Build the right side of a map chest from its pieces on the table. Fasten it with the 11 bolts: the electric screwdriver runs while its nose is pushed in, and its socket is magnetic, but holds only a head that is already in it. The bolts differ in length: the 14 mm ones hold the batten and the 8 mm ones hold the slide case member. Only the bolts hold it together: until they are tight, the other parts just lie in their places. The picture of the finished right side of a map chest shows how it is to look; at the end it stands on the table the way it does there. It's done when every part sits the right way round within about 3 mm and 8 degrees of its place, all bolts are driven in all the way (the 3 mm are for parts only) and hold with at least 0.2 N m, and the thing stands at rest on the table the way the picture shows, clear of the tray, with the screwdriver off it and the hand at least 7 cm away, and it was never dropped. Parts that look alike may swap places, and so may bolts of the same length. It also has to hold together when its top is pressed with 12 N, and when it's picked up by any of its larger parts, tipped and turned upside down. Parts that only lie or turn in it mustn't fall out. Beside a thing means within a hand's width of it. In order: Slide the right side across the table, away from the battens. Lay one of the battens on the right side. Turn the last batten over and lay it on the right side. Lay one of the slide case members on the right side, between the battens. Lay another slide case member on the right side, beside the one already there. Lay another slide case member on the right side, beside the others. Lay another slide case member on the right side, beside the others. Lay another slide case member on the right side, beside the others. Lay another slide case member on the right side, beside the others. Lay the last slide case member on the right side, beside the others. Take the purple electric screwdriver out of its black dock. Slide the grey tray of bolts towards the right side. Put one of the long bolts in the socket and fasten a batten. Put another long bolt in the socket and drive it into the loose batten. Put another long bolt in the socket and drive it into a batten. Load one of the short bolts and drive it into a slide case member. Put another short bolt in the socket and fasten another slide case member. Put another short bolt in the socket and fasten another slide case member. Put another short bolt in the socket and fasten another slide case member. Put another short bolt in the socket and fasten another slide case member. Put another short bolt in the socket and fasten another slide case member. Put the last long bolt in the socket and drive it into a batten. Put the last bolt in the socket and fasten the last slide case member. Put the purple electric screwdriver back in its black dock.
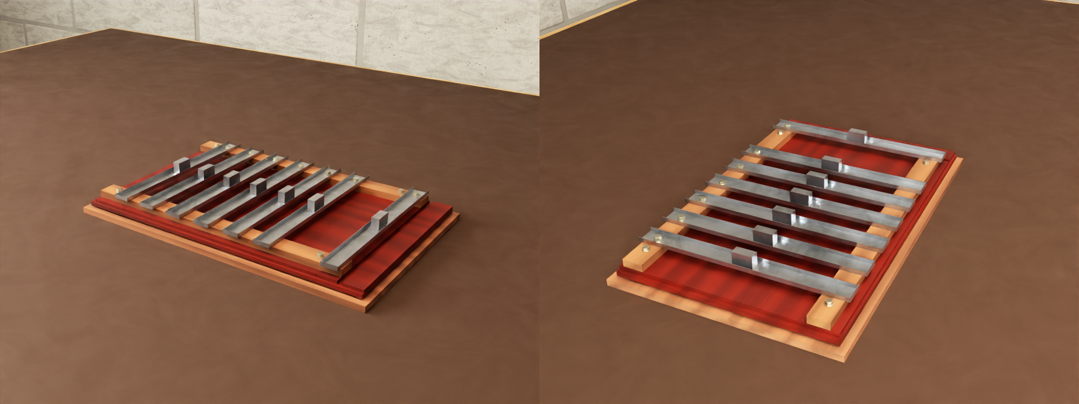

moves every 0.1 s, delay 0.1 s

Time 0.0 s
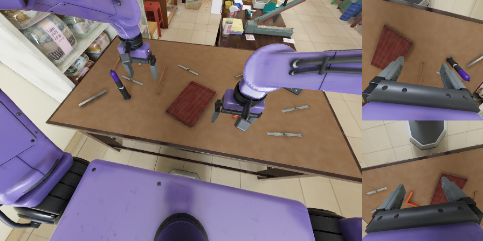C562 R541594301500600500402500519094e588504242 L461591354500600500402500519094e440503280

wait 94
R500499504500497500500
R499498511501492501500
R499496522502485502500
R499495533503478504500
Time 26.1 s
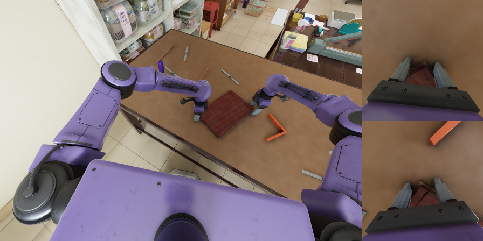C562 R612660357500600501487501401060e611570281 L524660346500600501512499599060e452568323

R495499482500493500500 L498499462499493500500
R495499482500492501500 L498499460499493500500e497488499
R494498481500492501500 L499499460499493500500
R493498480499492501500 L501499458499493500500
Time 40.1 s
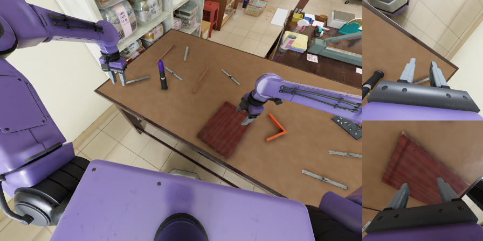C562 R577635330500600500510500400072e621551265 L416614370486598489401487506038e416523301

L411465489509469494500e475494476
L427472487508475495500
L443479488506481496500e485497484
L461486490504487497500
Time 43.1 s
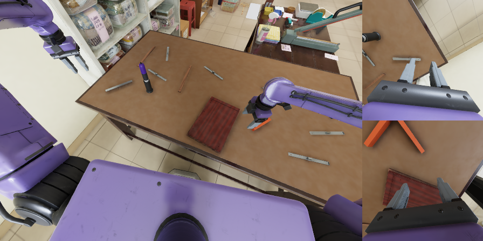C562 R584635324500600501502501400072e625552261 L385598373499600500407499464038e406522293

R517500484500505500500 L528500518500505500500 B500500423
R515500485499504500500 L525500516500504500500 B500500419
R513500488499504500500e507509484 L521500513500504500500 B500500416
R510500490 L515500510 B500500414
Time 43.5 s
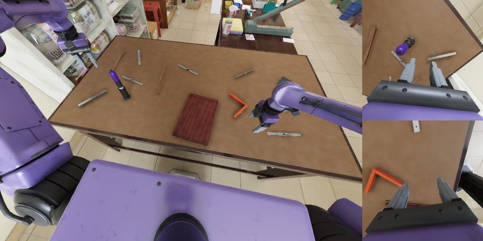C562 R590635319500600501497501400072e628553254 L394598380499600499405499469038e410524297

R506500493500502500500 L510499506501502500500 B500500414
L506499503 B500500416
R500499500 L500499500 B500500420
R497500503500499500500 L495500497500499500500 B500500425
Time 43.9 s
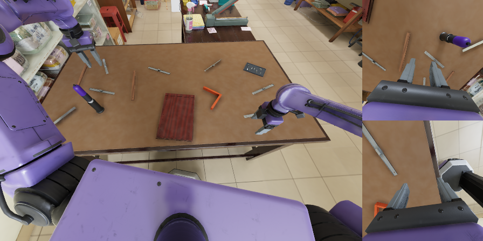C562 R592635317499600500495500400072e629555250 L397598382499600500404499471038e412525299

R494500506500498500500 L489500493500498500500 B500500431
R490500508500497500500 L484501490500497499500 B500500438
R488499511500497499500 L480500487500497499500 B500500446
R485499513500496499500 L477500484500496500500 B500500455
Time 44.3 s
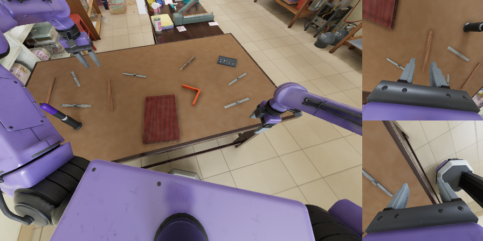C562 R590635319499600500497500400072e629555251 L394598380499600500405499469038e411524299

R483499515500495500500 L473500481500495500500 B500500465
R480500517500494500500 L470500479500494500500 B500500476
R478500518500494500500 L467500476500494500500 B500500488
R476499519500494500500 L466500474500494500500
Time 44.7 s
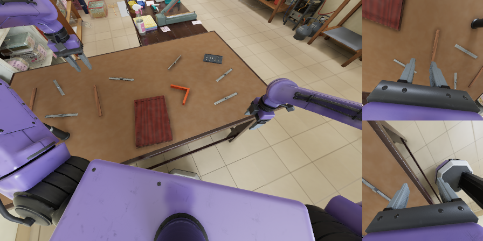C562 R584635324500600500502500400072e626552256 L386598374499600500407499464038e409522296

R477499517500494500500 L468501475500494500500
R482500513 L476501480500495500500
R488500509501497500500 L485500487
hold
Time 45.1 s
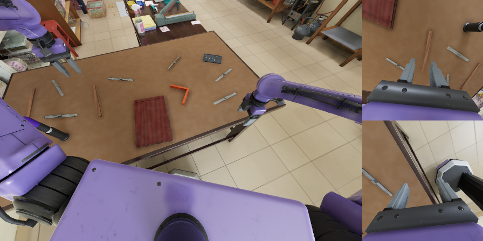C562 R578634330500600500508500400072e622550264 L377598366500600500409500458038e405521291

hold
hold
hold
hold
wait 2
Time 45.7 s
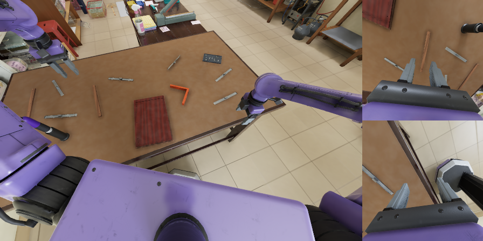C562 R577635330500600501509501400072e621550265 L375598365499600500409499458038e404520290

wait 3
L500502499
L499507499
L498516498
L497528497500499500500
L496540496
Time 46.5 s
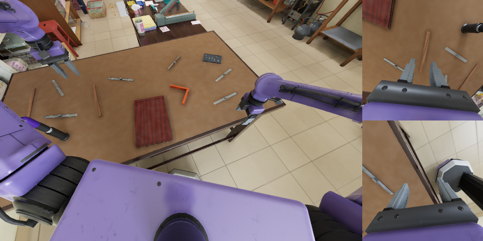C562 R577635330500600501509501400072e621550265 L375600365499600500409499458038e404521290

L495549494
L494555493500499500500
L495559492500498500500
L494562493
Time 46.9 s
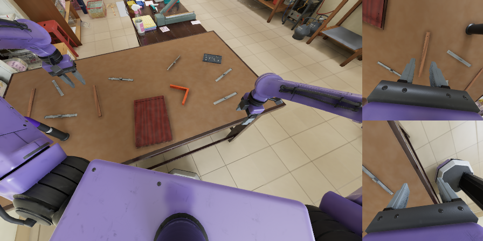C562 R577635330500600501509501400072e621550265 L374614363499600500410499457038e402524293

L494563493500498500500
L492559494
L493552495
L494541496501499500500e490523508
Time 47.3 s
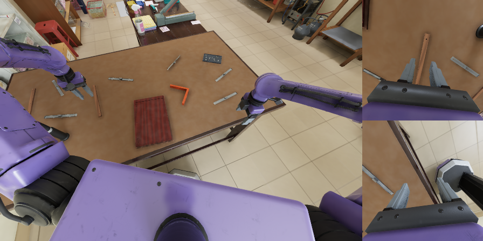C562 R577635330500600501509501400072e621550265 L372634361499600499411499455038e399532298

L496529497
L498517498
L499508499
hold
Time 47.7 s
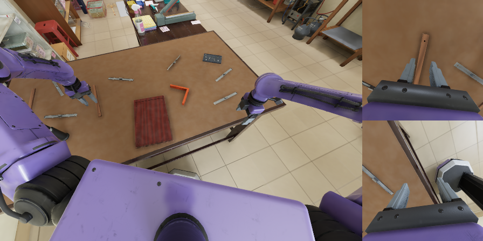C562 R577634330500600501509501400072e621550265 L370645360500600500411499454038e397539300

hold
hold
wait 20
L499501501
L499504503
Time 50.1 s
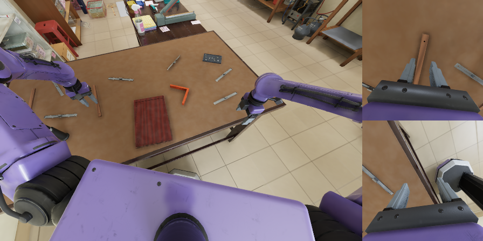C562 R577634330500600501509501400072e621550265 L370646360499600500411499454038e396539300

L498509507
L497515512
L496521516500501500500
L495524517
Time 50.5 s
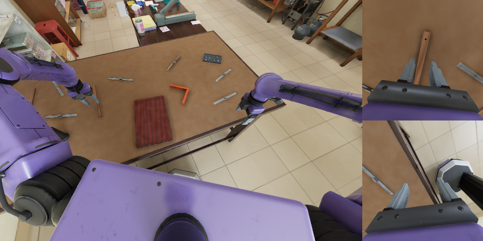C562 R577634330500600501509501400072e621550265 L369649363500600500411499454038e396542302

L495524515500501500500
L496521510
L498516506
L499510503
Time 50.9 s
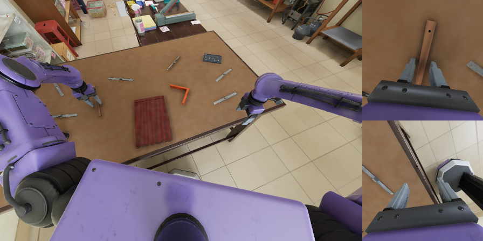C562 R577634330500600501509501400072e621550265 L368657367500600499411499455038e397551306

L500506502
L500503501
hold
hold
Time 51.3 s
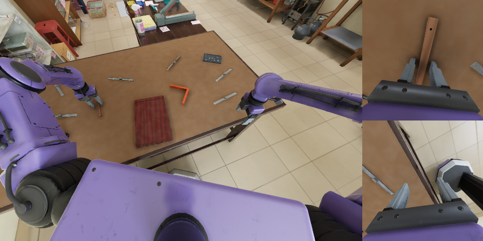C562 R577634330500600501509501400072e621550265 L368659368499600499411499455038e397554307

L500500499500500500462
hold
hold
hold
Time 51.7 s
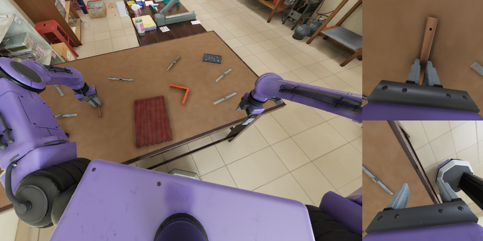C562 R577634330500600501509501400072e621550265 L368659368500600500411499455017e397554307

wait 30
L500498500
L500496500
L501490500
L503483499
L510476497
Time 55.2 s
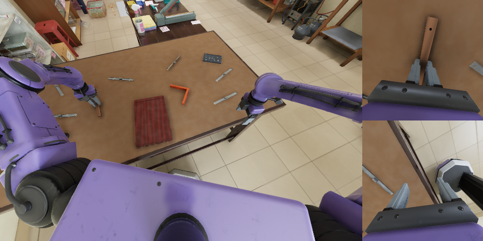C562 R577634330500600501509501400072e621550265 L368658367500600499411499455017e397553307

L519473493500501500500
L531474489500502500500
L543478484499503500500
L552484481499504500500
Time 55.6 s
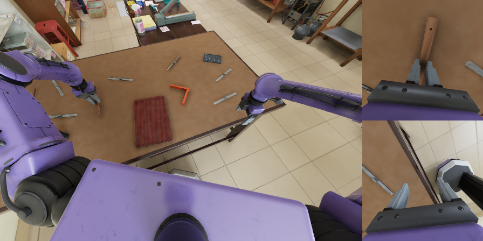C562 R577634330500600500509500400072e621550265 L373650366499600500410500456017e398544305

L559490479499504500500
L562496477500504500500e523469495
L564500475500504500500
L564503475500505499500
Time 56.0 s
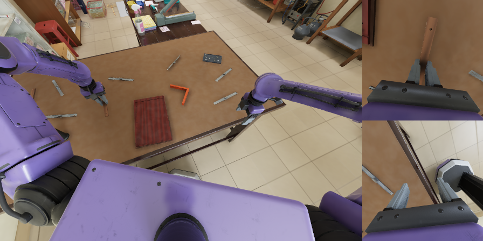C562 R577634330500600500509500400072e621550265 L390646360499600500408499460017e406532303

L565504475499505499500
L565504477499505499500
L565503478499505500500
L565502478500505500500
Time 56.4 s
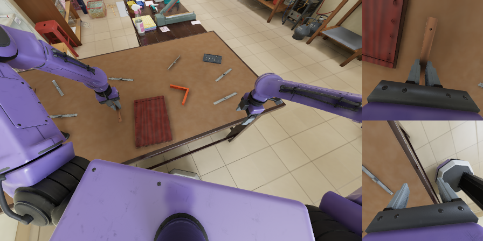C562 R577635330500600500509500400072e621550265 L411647352499600500406499465017e415525303

L565501477500505500500
L565501477500505499500
L565500478500504499500
L565500479500504499500
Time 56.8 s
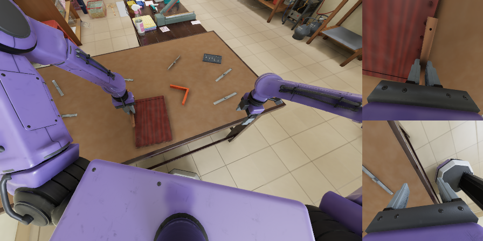C562 R577635330500600500509500400072e621550265 L432648345499600500405499470017e429520303

L564499479500504499500
L562500478500505500500
L560501479500505500500
L555502481
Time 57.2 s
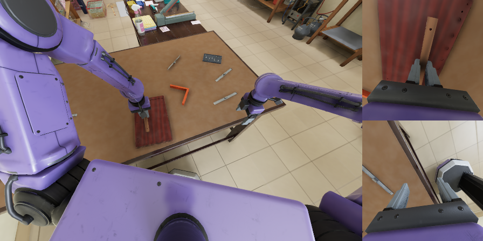C562 R577635330500600500509500400072e621550265 L453648338499600500403499474017e443518302

L547505484499503499500
L536507489
L525507493
L514506496
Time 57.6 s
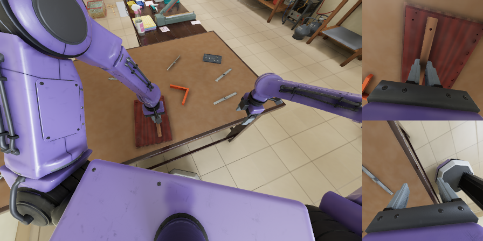C562 R577635330500600501509501400072e621550265 L469649333499600500402499478017e454518301

hold
hold
hold
L500500500
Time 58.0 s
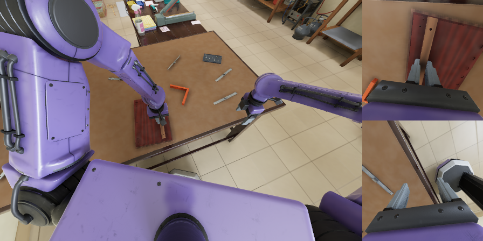C562 R577635330500600501509501400072e621550265 L473650332500600500402500478017e457519301

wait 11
L501500500
L503501500
L506502500
L509503501
L511504501
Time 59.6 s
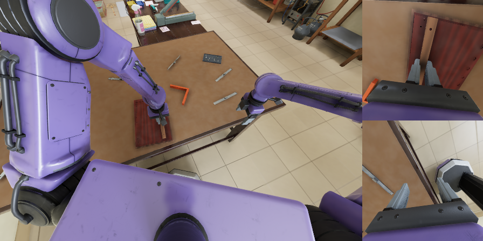C562 R577635330500600501509501400072e621550265 L474651332500600500402500478017e458520301

L512505501
L510507500501500500500
L506509500
L503509500
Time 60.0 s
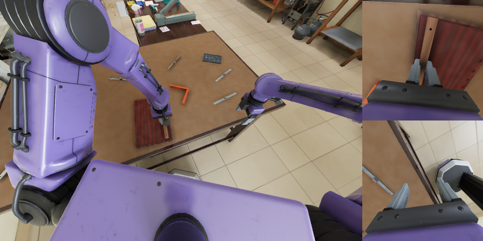C562 R577635330500600501509501400072e621550265 L477652332500600500402499478017e460521302

L501508500
L501506500
L500504500
L500503500
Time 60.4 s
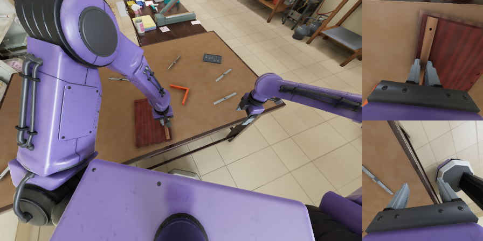C562 R577635330500600501509501400072e621550265 L478655332500600500402500478017e462523303

hold
hold
hold
hold
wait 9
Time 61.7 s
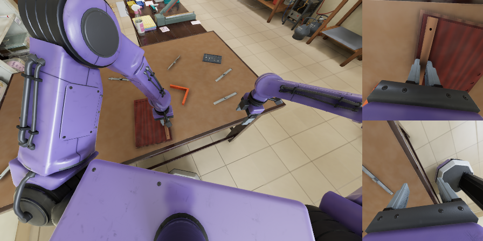C562 R577635330500600501509501400072e621550265 L478655333500600500402500479017e462524303

hold
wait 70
R500500500500500500466 L500501500500500500515
R500500500500502500500 L500502500500500500512
R500501500500506500500
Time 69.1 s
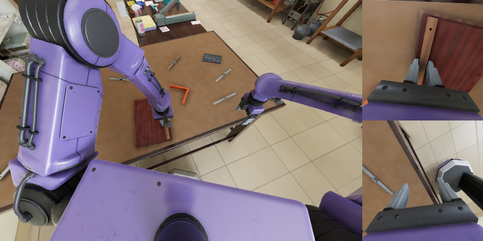C562 R577635330500600501509501400058e621550265 L478656332500600501402500479032e462524303

R500502499500514500500
R501502499500522500500
R501503498500531500500 L500499500
R502503498500537500500e498494500 L500496500
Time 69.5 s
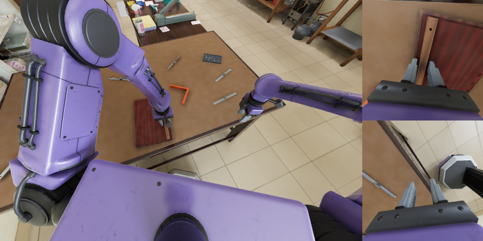C562 R577635330500600501493501400038e620549265 L478656332500600501402500479029e462524303

R502504497500542500500 L499491502e493494498
R503505497500544500500 L496485504
R503505497500545500500 L491478510
R503505497500546500500 L485473518
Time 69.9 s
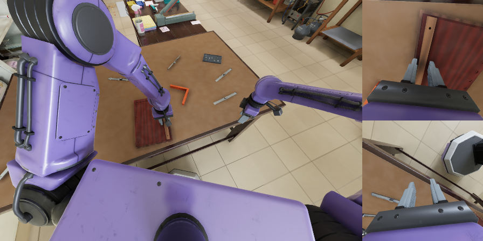C562 R578637329500600501449501414038e620547265 L477653333500600501402500479029e461522303

R502505497500546500500e495492501 L480469527
R502505497500546500500 L475468533
R503505497500546500500 L474469534
R504504497500546500500 L475472533
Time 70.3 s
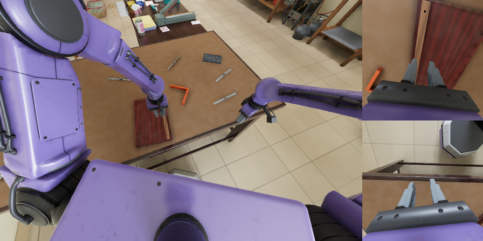C562 R579638328500600500413501450038e618543266 L471643341500600501402500479029e453518300

R504504497500545500500e494490501 L480478528
R503504498500545500500 L485484522
R503505498500543500500 L491490515
R503504498500539500500e494491502
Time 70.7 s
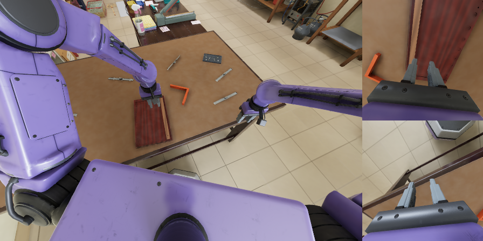C562 R580639327500600500400500499038e616540266 L465636350500600500402500479029e445516300

R502503498500531500500 L498498503
R501502498500523500500
R501501499500514500500
R501500499500508500500
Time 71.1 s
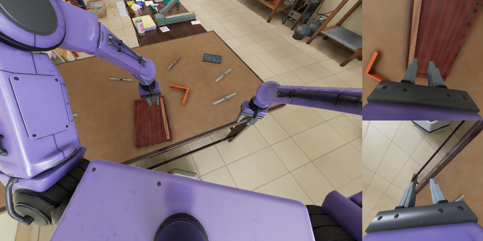C562 R580641327501600500406501533038e614537267 L464635352500600501402500479029e445516300

hold
hold
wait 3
B500500501
R498500501500499500500 L498500500 B500500504
